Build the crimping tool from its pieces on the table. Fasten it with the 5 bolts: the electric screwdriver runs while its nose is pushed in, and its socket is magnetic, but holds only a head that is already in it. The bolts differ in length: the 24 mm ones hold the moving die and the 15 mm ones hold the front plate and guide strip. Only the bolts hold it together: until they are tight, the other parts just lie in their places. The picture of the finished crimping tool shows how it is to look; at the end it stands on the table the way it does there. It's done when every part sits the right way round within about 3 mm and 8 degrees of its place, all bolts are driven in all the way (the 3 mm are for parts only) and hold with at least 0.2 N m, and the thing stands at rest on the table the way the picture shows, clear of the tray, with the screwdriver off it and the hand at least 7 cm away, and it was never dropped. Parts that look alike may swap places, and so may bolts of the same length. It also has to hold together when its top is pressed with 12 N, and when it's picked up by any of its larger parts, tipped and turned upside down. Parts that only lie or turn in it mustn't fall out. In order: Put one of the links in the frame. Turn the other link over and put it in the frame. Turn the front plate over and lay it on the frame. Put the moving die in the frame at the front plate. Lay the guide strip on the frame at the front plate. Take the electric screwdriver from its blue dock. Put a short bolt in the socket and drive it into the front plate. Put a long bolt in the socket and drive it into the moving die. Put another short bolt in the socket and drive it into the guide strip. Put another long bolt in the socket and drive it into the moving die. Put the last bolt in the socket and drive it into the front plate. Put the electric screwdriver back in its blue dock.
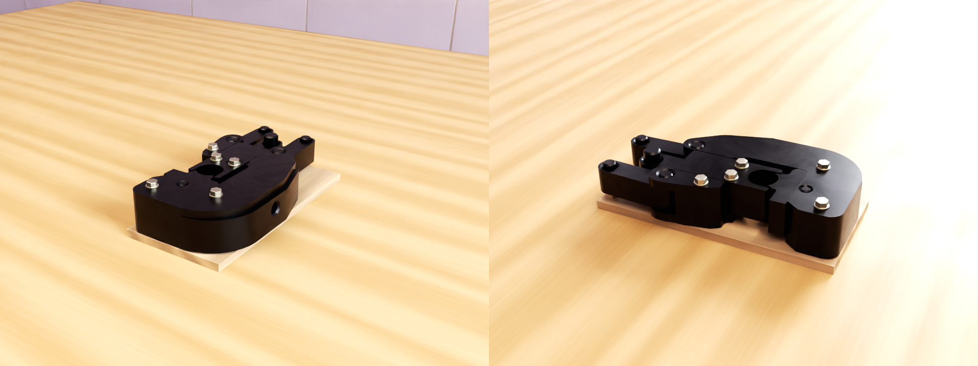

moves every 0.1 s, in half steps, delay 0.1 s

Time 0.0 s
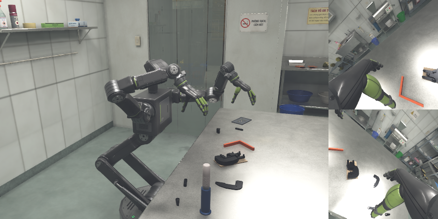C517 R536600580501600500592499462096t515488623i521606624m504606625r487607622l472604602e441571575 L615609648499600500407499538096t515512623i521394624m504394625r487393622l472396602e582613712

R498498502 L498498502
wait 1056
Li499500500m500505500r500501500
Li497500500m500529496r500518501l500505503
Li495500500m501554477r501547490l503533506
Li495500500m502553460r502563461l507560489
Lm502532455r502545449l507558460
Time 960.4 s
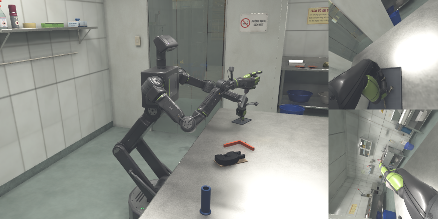C517 R631570659554474580584524451000t565595580i522554583m505552582r488549580l470555581e532632619 L655683776502600503476503403004t518467606i518440607m507457574r490460566l479461560e584616789

hold
hold
L498498498
L498500498
L498502498
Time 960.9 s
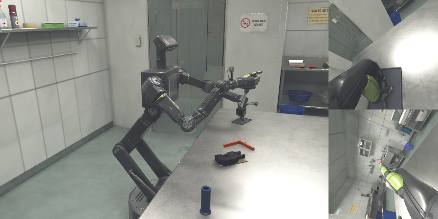C517 R631570659554474580584524451000t565595580i522554583m505552582r488549580l470555581e532632619 L655684776502600503476503403003t518466606i518440607m507457574r490460566l479461560e584616789

hold
L496502501i500500501
Lt500501501
hold
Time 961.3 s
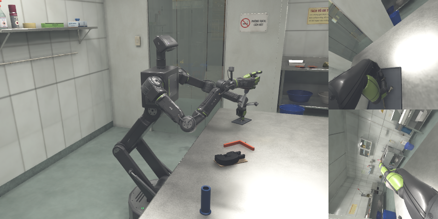C517 R631570659554474580584524451000t565595580i522554583m505552582r488549580l470555581e532632619 L655684776502600503476503403003t518466606i518440607m507457574r490460566l479461560e584616788

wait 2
Li499499501
Lt499501502
Le494522491
Lt500498502i500502501
Lt500498499i500502499
Lt501496498i501505498m500500497r500500498l500500498
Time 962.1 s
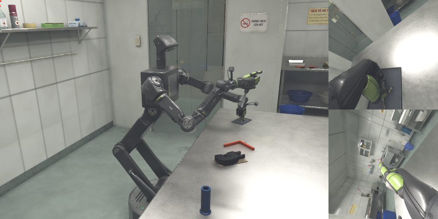C517 R631570659554474580584524451000t565595580i522554583m505552582r488549580l470555581e532632620 L655683776502600502476503403003t517466606i518440608m507457574r490460566l479461560e583618788

Lt501494497i501506497r500500497
L498502498m500500497l501500497
Lm500500497r500500497
Lt500497499i500503499m500500497r500500497l501499498
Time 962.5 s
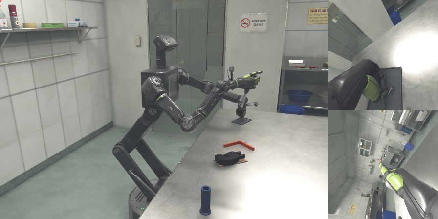C517 R631570660554474580584524451000t565595580i522554583m505552582r488549580l470555581e532632620 L655684777502600503476503403000t518461604i519445605m507457571r490460563l479461557e583619788

Lm500500497l500500498
Lt500497499m500500497r500500497l500500498
Lt500497499i501504499m500500497l500500498
Lm500500497r500499497l500500498
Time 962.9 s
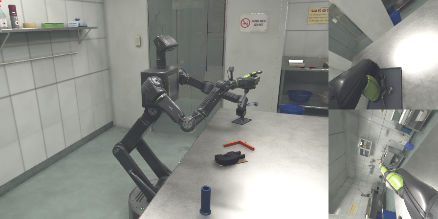C517 R631570659554474580584524451000t565595580i522554583m505552582r488549580l470555581e532632619 L655684777502600503476503403000t518460604i519445606m507456568r490460561l479460555e583619788

Lm500500497l500499498
Lt500496499m500499498r500499498l500499498
Lm500499498r500499498
Ll500499499
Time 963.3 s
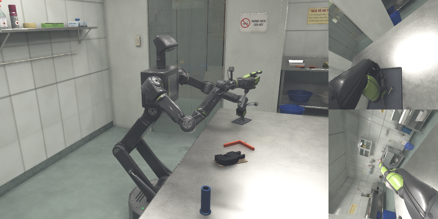C517 R631570659554474580584524451000t565595580i522554583m505552582r488549580l470555581e532632619 L655684777502600503476503403000t518460604i520446606m507456564r490459558l479460552e583619788

Lr499499499
L498496498i500505498r499499499l500499499
L498488498r500498499
L498478498
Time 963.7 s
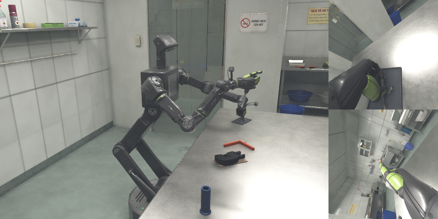C517 R631570659554474580584524451000t565595580i522554583m505552582r488549580l470555581e532632619 L655683776502600503476503403000t518460605i519446607m507455563r490458556l478458551e583618788

L498470498t501496498i501505497r500499500
L498468498t501495498
L496468499i501505497
L496478499
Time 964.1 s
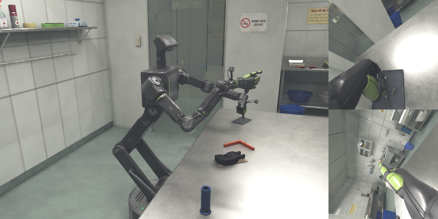C517 R631570659554474580584524451000t565595580i522554583m505552582r488549580l470555581e532632619 L655677776502600503476503403000t518460605i519446607m507455563r490457556l478458551e583616790

L498488498
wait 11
Li501506497
hold
hold
hold
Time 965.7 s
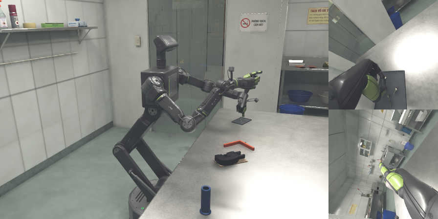C517 R631570659554474580584524451000t565595580i522554583m505552582r488549580l470555581e532632619 L655676776502600503476503403000t518460605i519446607m507455563r490457556l478458551e583616790

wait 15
Li501506496
hold
hold
hold
Lt500496498
hold
hold
hold
hold
